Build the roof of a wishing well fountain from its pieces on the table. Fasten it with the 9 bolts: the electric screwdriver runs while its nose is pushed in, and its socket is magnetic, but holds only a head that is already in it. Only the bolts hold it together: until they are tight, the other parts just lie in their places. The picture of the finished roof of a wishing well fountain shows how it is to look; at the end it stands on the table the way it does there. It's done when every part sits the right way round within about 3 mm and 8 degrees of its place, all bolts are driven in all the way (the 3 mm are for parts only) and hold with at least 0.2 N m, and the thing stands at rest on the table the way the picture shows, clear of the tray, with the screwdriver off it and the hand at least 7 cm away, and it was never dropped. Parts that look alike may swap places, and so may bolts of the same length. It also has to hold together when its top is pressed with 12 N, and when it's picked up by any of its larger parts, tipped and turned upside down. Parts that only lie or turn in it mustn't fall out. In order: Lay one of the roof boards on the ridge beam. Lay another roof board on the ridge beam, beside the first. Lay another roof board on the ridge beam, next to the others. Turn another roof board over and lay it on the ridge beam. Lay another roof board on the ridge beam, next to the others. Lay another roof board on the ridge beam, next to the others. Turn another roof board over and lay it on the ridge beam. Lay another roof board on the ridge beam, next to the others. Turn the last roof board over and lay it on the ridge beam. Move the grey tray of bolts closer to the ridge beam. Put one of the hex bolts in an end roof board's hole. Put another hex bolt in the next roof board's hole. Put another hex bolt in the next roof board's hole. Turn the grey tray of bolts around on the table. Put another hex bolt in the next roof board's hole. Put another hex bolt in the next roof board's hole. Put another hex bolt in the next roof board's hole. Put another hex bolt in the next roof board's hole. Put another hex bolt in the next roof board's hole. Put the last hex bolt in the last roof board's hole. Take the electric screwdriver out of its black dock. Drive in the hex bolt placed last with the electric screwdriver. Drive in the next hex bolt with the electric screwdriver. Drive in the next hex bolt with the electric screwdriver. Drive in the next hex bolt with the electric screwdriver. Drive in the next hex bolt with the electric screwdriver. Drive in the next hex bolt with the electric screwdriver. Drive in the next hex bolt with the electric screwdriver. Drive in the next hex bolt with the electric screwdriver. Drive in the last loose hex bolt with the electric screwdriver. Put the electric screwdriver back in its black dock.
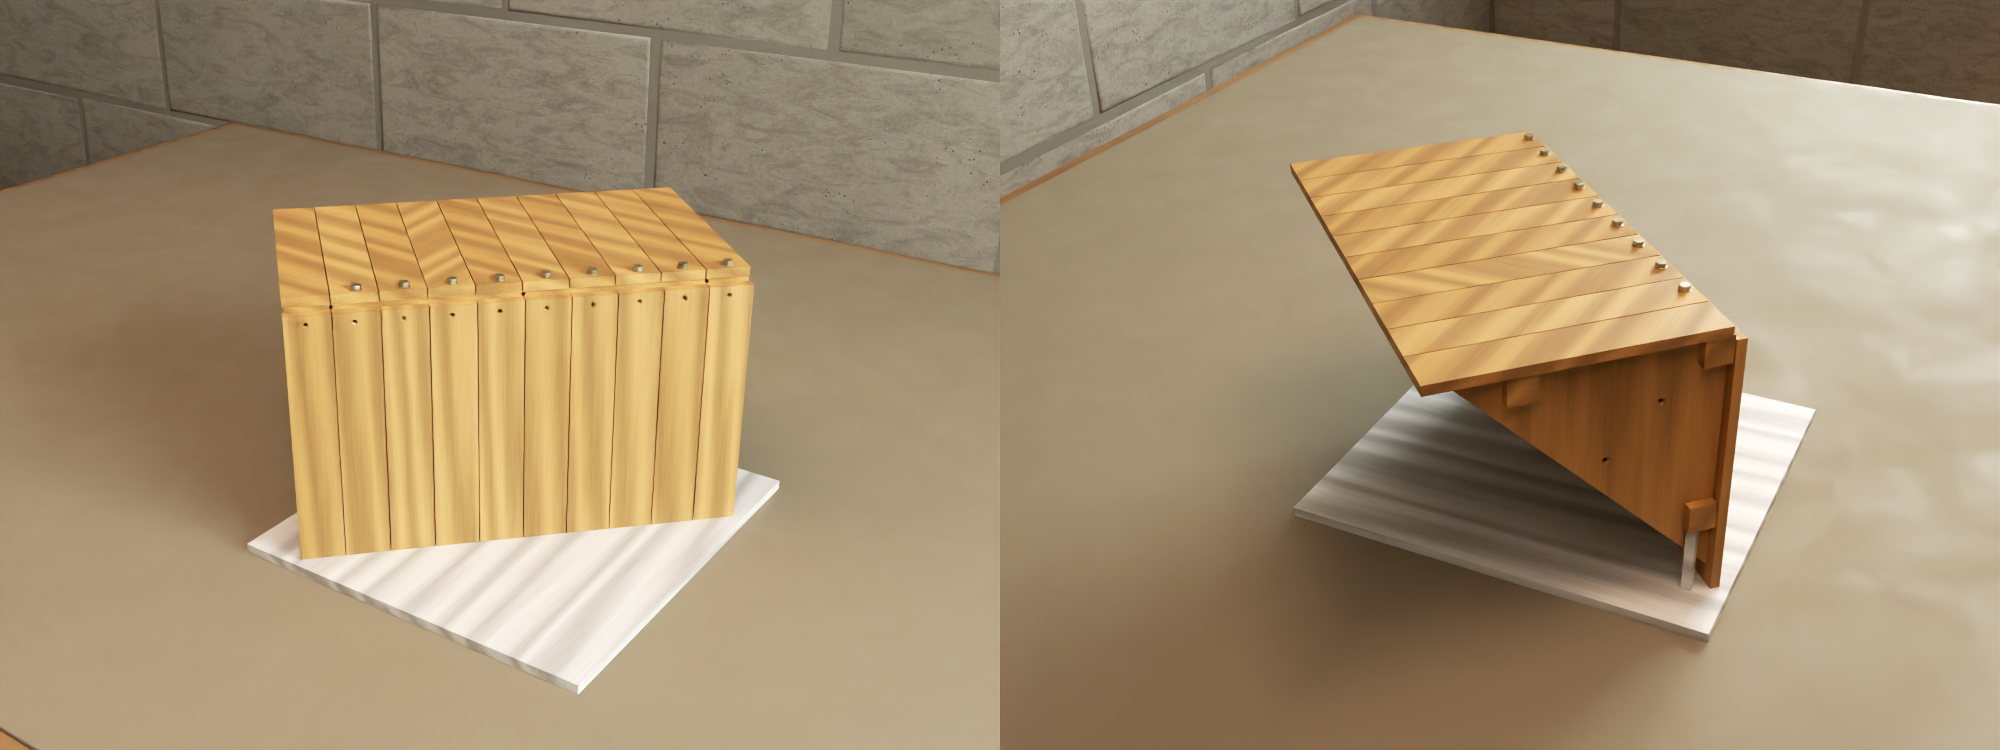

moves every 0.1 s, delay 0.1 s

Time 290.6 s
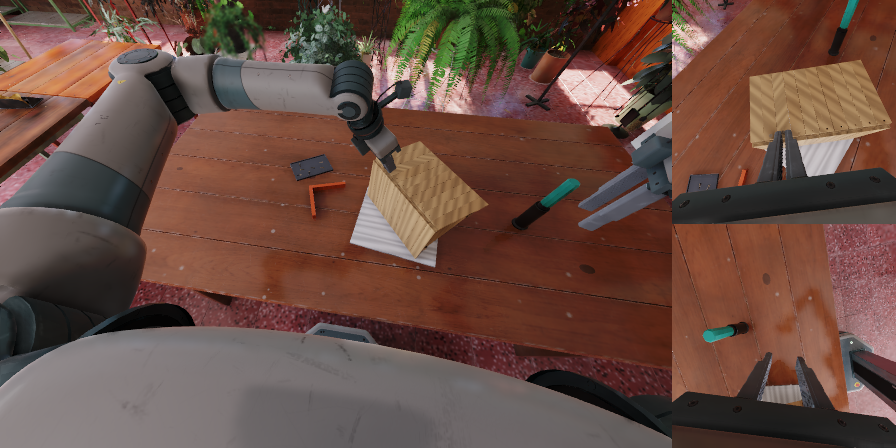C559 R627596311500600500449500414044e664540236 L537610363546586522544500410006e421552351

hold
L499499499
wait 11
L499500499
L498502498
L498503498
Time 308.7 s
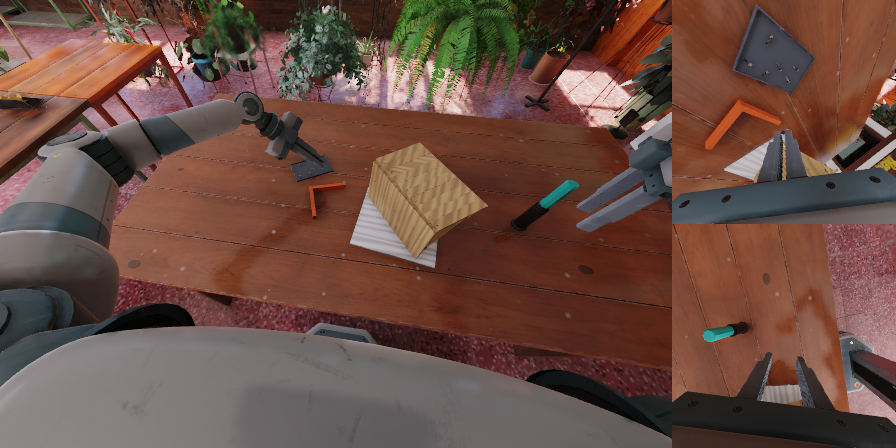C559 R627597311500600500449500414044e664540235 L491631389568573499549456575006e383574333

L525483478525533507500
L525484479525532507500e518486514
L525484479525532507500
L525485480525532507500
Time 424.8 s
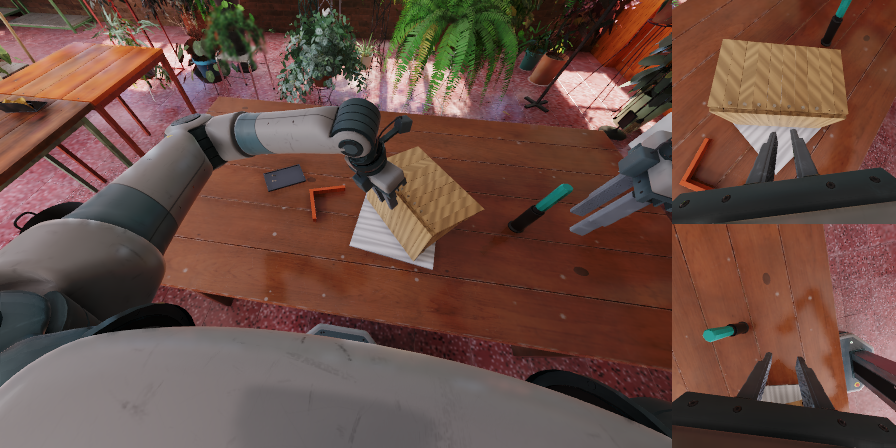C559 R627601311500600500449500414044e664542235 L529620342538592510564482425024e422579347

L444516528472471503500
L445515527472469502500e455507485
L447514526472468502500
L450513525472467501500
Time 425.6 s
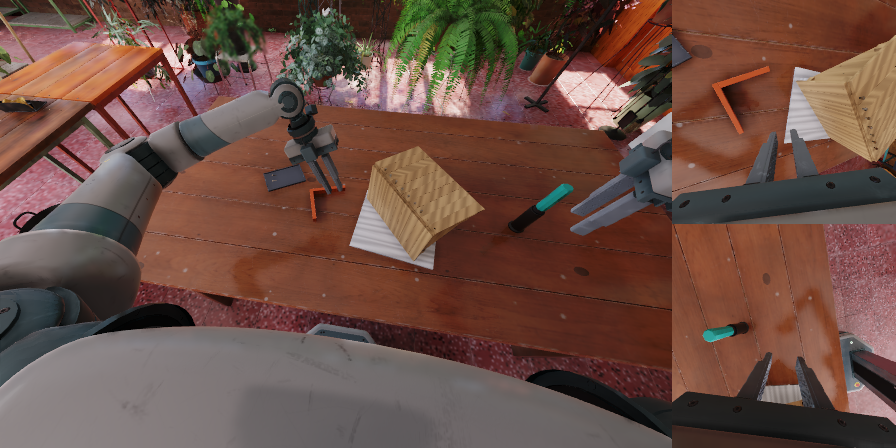C559 R627601311500600500449500414044e664542235 L495630361542588477591460511024e393585336

L457513525477464497500
L457513526477464497500
L456514527478463496500
L455514529479463496500
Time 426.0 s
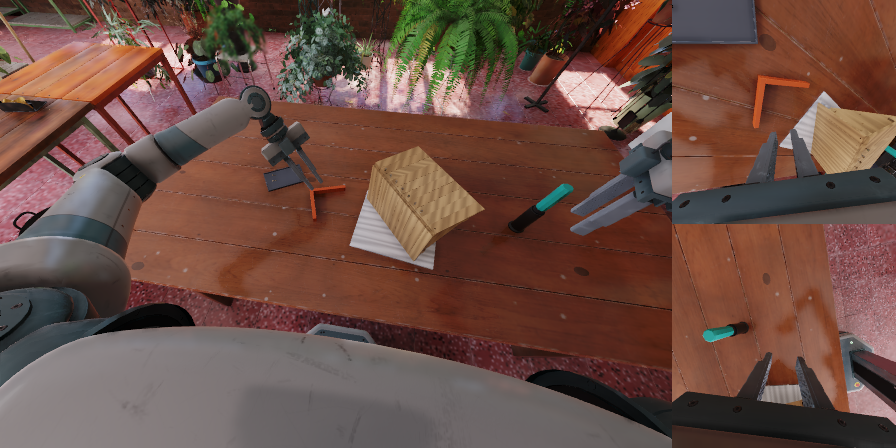C559 R627601311500600500449500414044e664542235 L481634370555579474574467558024e383588328

L454516531480462495500e472504476
L453517532481462495500
L451519534483462495500
L450520535485463495500
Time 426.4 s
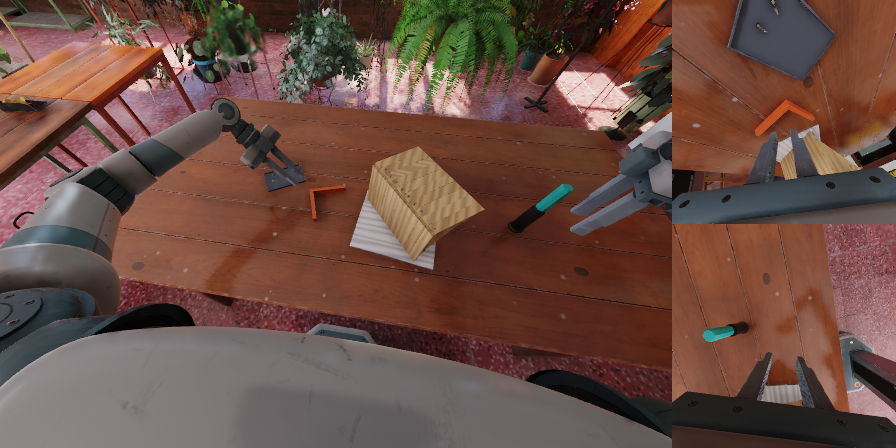C559 R627601311500600500449500414044e664542235 L465640382569571485539482590024e373590320

L449522535486465495500
L451522534488468495500
L455523531491473495500
L462522526494479496500
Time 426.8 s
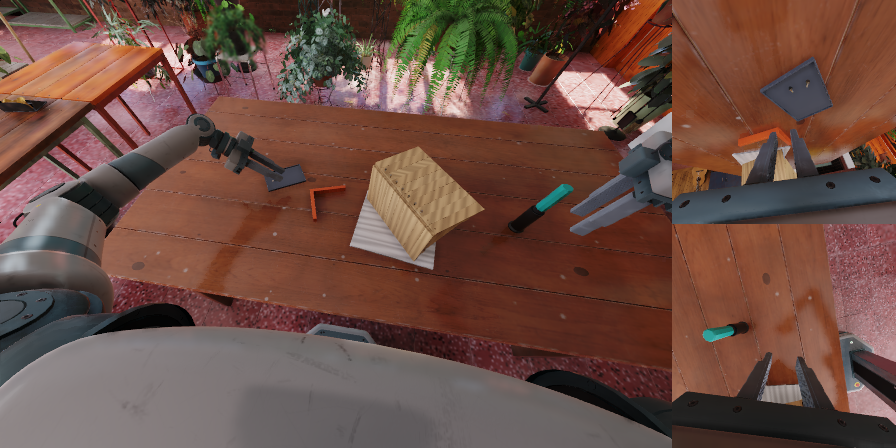C559 R627601311500600500449500414044e664542235 L449648394576565502501496600024e368592313

L471521519496486498500
L480518513
L489514507500497500500
L495508503
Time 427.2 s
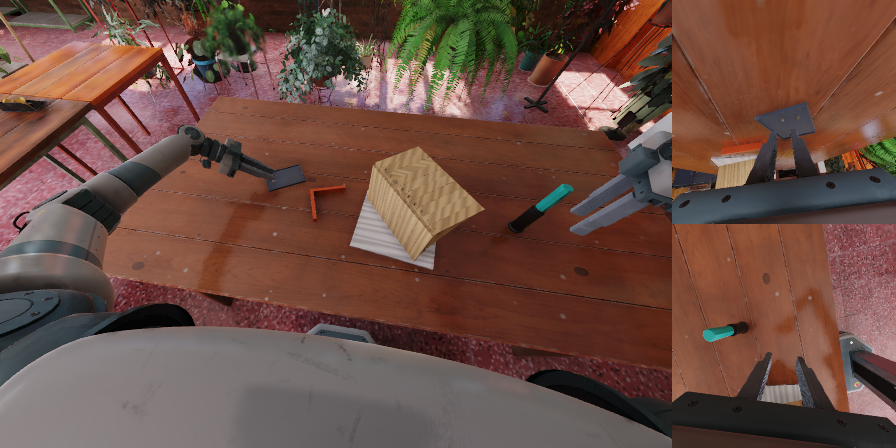C559 R627601311500600500449500414044e664542235 L441655400577564509488500599024e369595312

hold
hold
hold
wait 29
L500500499500499500488
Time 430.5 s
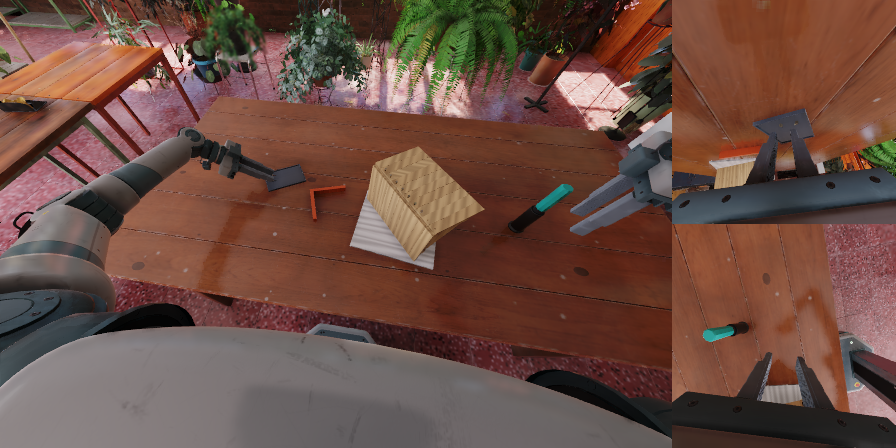C559 R627601311500600500449500414044e664542235 L440656400576564509488500599024e369595312

L501502498500498500500
L502504498500498500500
L503505497500497500500
L502505498
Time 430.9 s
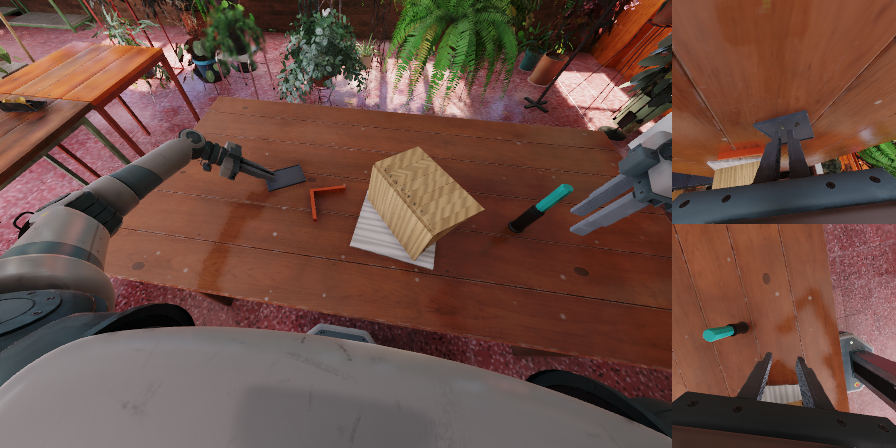C559 R627601311500600500449500414044e664542235 L441657400576564511486500599012e369596311

L501505499
L500504500
L500503500
L500503499
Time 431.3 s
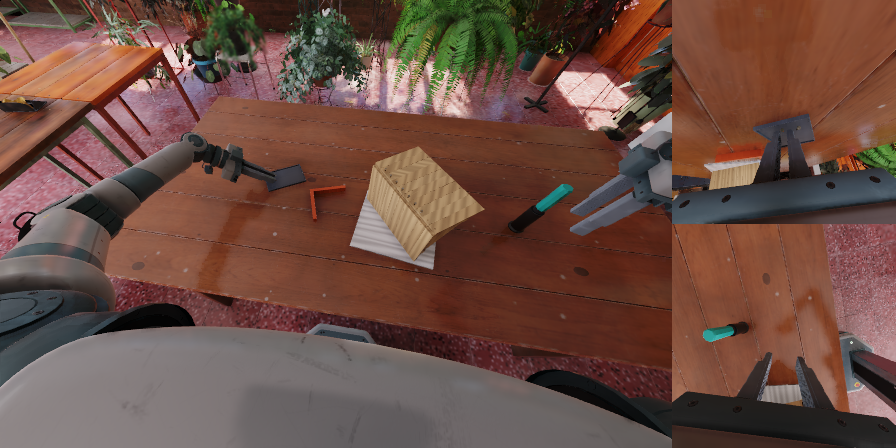C559 R627601311500600500449500414044e664542235 L441659400576564512485500599012e369597311

L500502499
L500502499
L500502499
hold
L500499499
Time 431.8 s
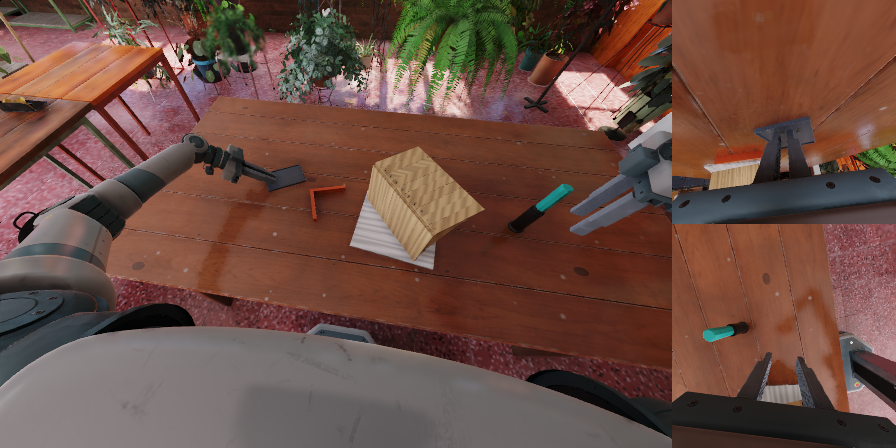C559 R627601311500600500449500414044e664542236 L441660400576564512485500599012e369597311

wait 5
L499499499500500500488
hold
L500500499
hold
hold
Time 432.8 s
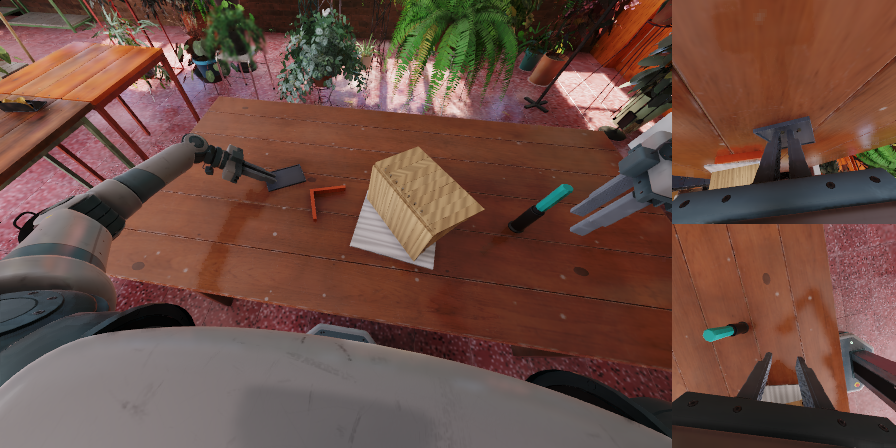C559 R627601311500600500449500414044e664542235 L441660400576564512485500599006e369597311

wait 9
L501497498
L505489496
L511479491500501501500
L521471483500507503500
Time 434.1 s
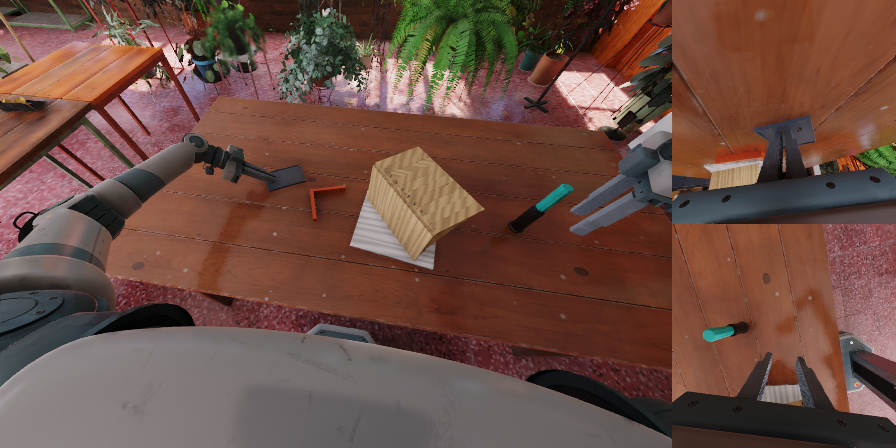C559 R627601311500600500449500414044e664542235 L442658399576564512484500599006e368596310

L532468474500514507500
L540468467500521510500
L545471462500527513500
L547473459501532516500
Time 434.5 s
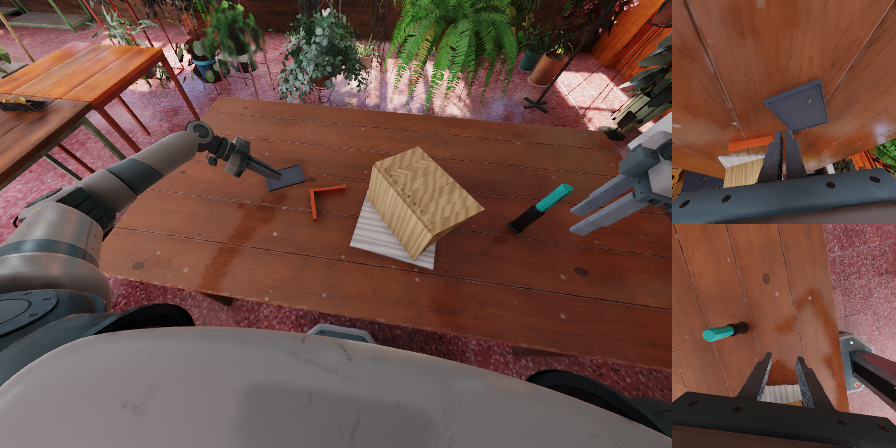C559 R627601311500600500449500414044e664542236 L453648390571570500501499600006e369591315

L546475459503535517500
L544476461505538518500
L541478464507539518500e545479543
L539480466509539517500
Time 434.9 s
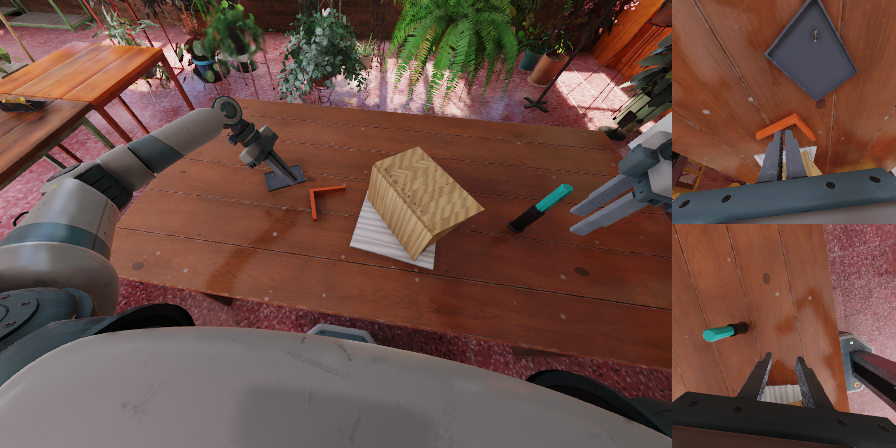C559 R627601311500600500449500414044e664542235 L469640376551583478542499591006e381585328

L537481469511539516500
L537483470513539514500
L537483472515539513500
L537484473516539511500
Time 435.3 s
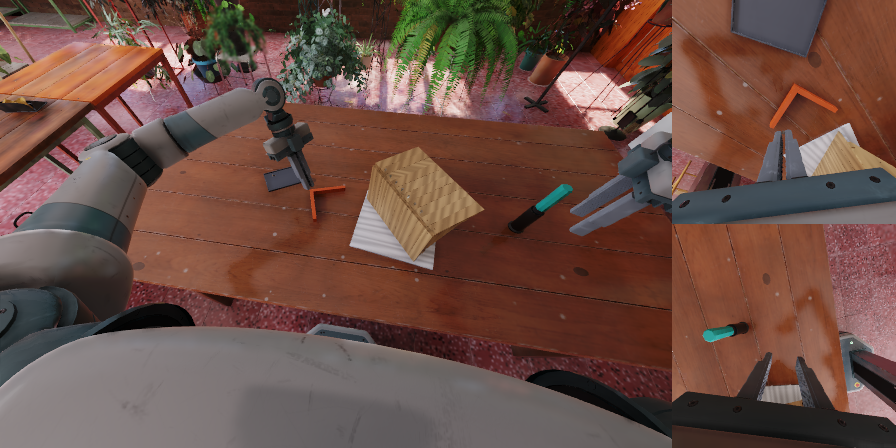C559 R627602311500600500449500414044e664542235 L482634366522594474578499562006e397579340

L537485475517539509500
L538484475518538506500
L540484476519538504500
L541484476519538502500e541484515
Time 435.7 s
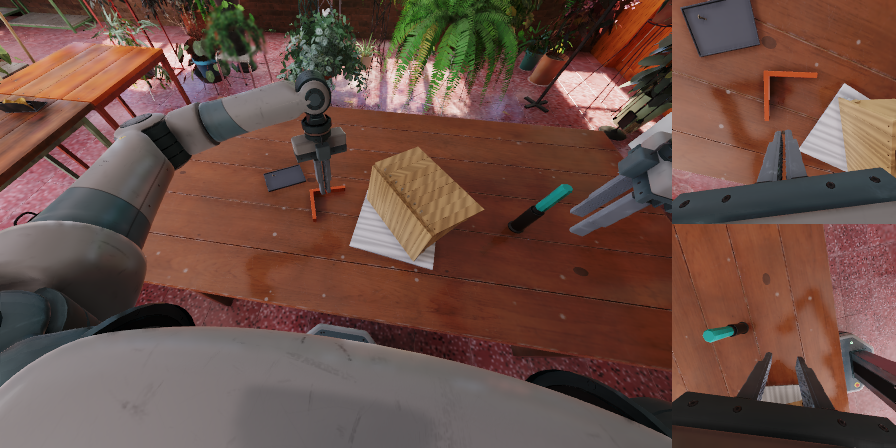C559 R627602311500600500449500414044e664542235 L495629357503599489598499520006e412574347

L543484476519538500500
L546484476518539497500
L548484474518539495500
L551484472517539493500
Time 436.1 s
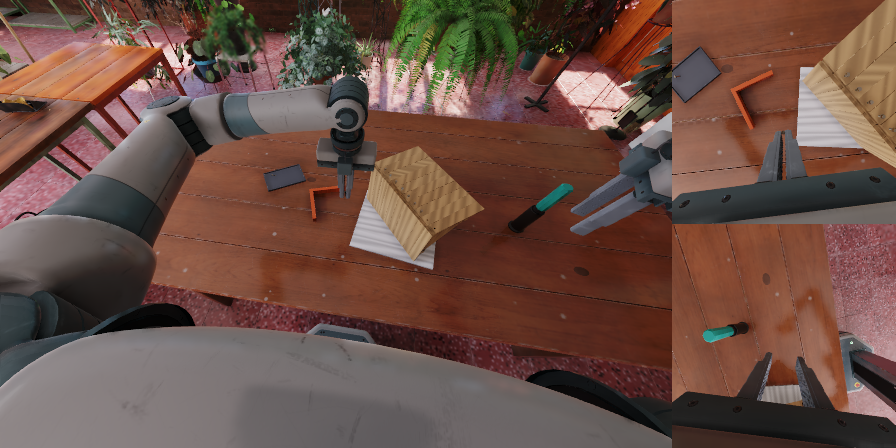C559 R627601311500600500449500414044e664542235 L508624350502600508598499480006e422569350

L554483470517538491500
L558482468515537489500
L560483467514536488500e531496502
L560484467511532488500
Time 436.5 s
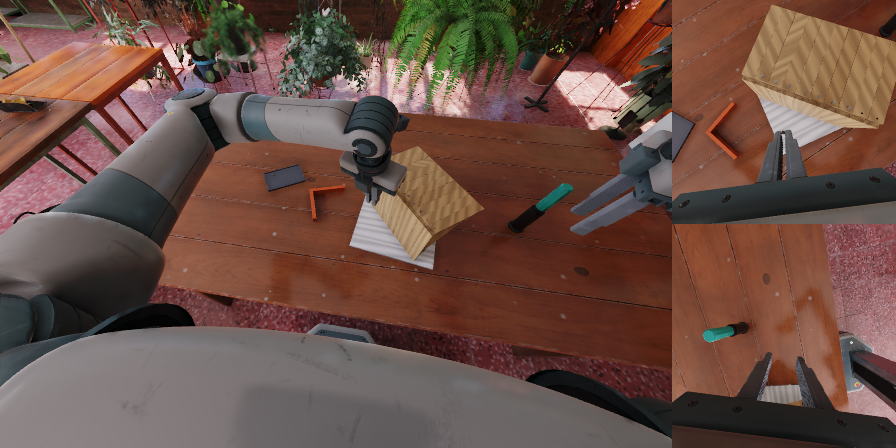C559 R627601311500600500449500414044e664542236 L529618339522595524575499434006e437567352

L556487468509528488500
L549490471506523490500
L540494476505517492500
L531499483503510495500
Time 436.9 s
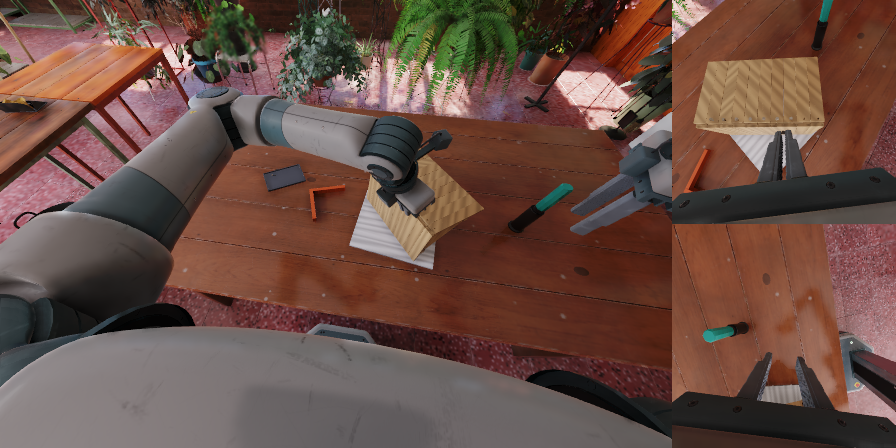C559 R627601311500600500449500414044e664542236 L546614330540589524553499415006e445567351

L522502489501505497500
L512502494
L504501497500501499500
hold
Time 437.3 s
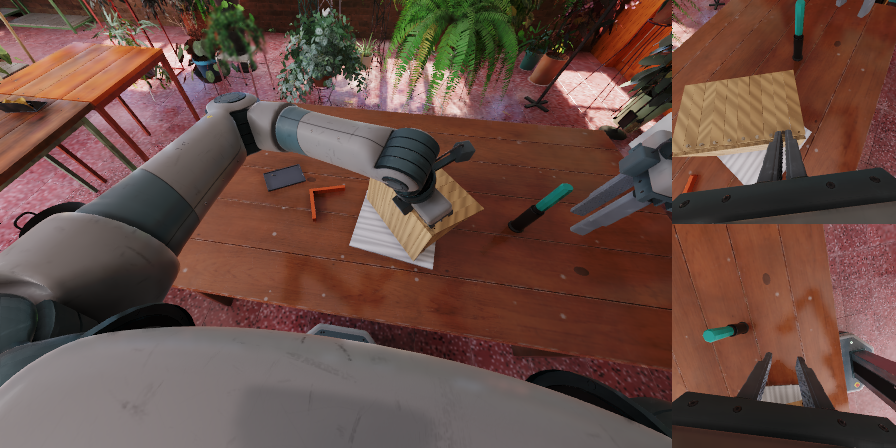C559 R627601311500600500449500414044e663542236 L555615325546586522544499410006e451569350

L499499499
hold
hold
L499499499
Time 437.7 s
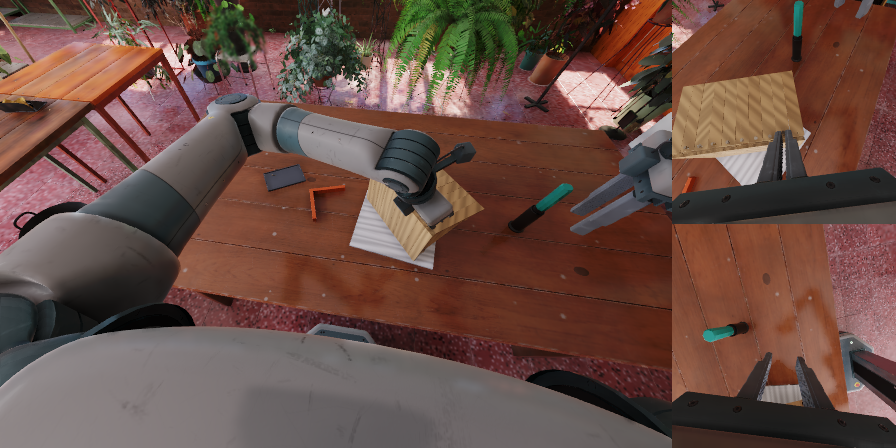C559 R627601311500600500449500414044e664542236 L555615325546586522544499410006e451569350

hold
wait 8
L498501499501500500500
L498502499
L498503499
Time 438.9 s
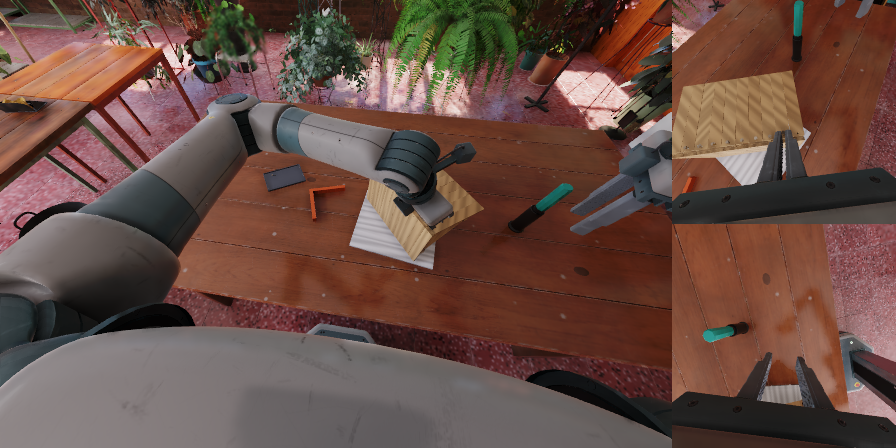C559 R627601311500600500449500414044e664542236 L555615325546586522544500410006e451569350

L499503499
L499502499
L499502499
hold
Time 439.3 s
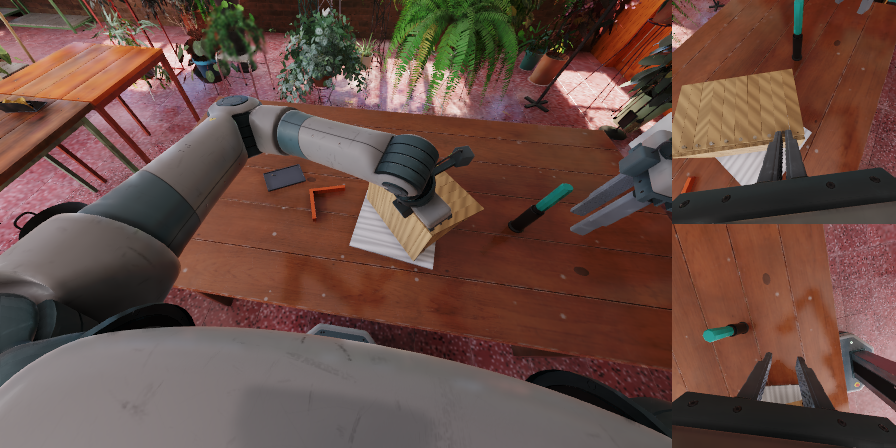C559 R627601311500600500449500414044e664542236 L555616325546586522544500410006e451570350

L499501500
L499501500
hold
L499501499
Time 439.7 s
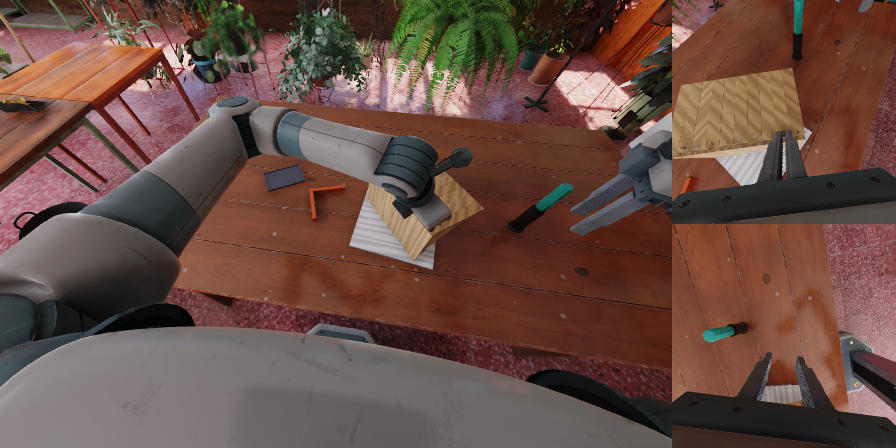C559 R627601311500600500449500414044e664542236 L555617325546586522544500410006e451570350

hold
L499501499
L498502499
L499503499
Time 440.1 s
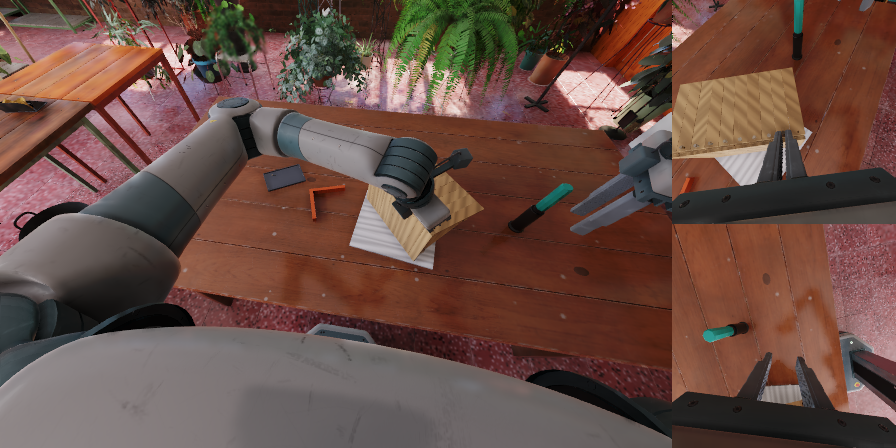C559 R627601311500600500449500414044e664542236 L555618325546586522544500410006e451571350

hold
L499501499
hold
hold
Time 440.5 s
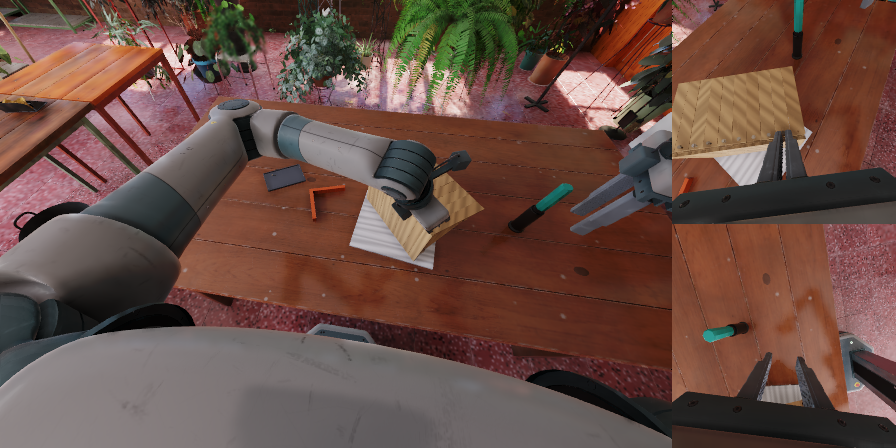C559 R627601311500600500449500414044e664542236 L555618325546586522544500410006e451572350

hold
hold
hold
hold
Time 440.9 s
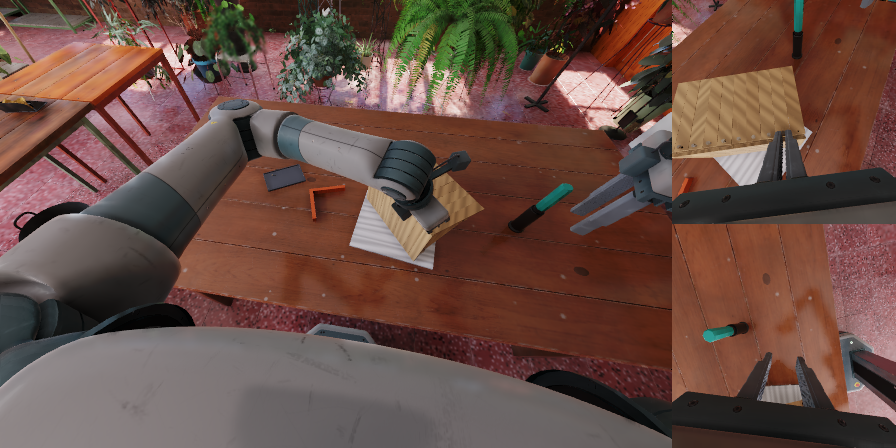C559 R627601311500600500449500414044e664542236 L555619325546586522544500410006e451572350

hold
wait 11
L499499499500500500514
L499499499500500500506
hold
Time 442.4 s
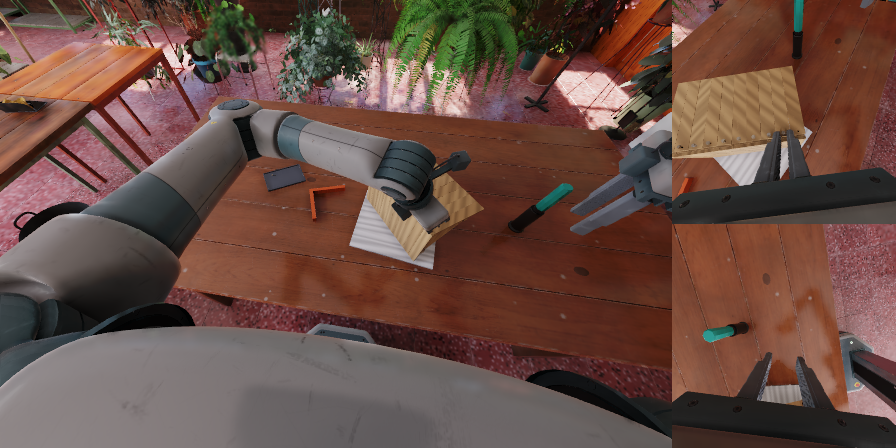C559 R627601311500600500449500414044e664542236 L555618325546586522544500410012e451572350

hold
hold
L498498499
L498496499
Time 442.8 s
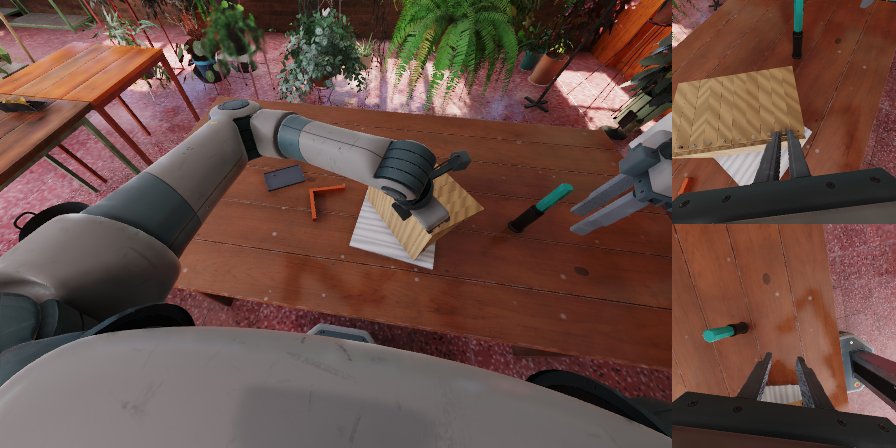C559 R627601311500600500449500414044e664542236 L555618325546586522544500410012e451572350

L497492498
L495489499
L488491503499498500500
L479494509498497501500
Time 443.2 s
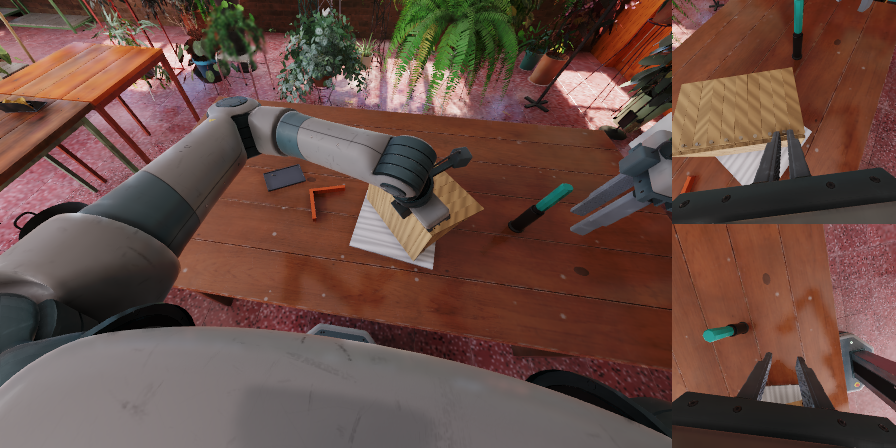C559 R627601311500600500449500414044e664542236 L553616325546586522545500411012e449570350

L466500517494493503500e469495502
L456505524491489505512
L449509529487484507500
L446512530484481508500
